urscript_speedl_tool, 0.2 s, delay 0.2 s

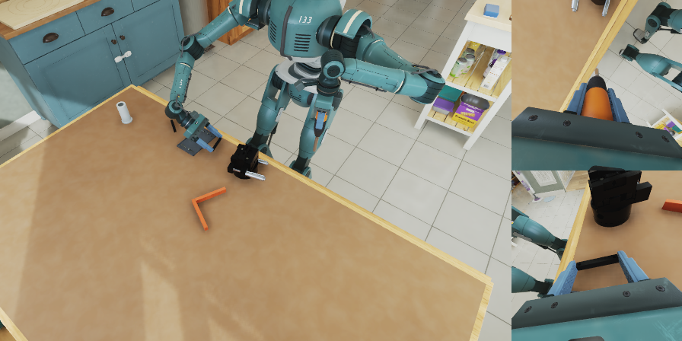R -167 984 961, 76 57 -31, -38 -1 -93, 74. L 214 727 810, 0 100 0, 31 0 95, 35. Base. Camera 1019, 0 77 64, 100 0 0

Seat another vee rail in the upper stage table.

speedl(in_tool([0.000, 0.000, 0.000, 0.00, 0.00, 0.00]), a=5) # right
rq_move(106) # right
speedl(in_tool([0.000, 0.000, 0.000, 0.00, 0.00, 0.00]), a=5) # left
rq_move(195) # left
set_base([0.000, 0.000, 0.00])
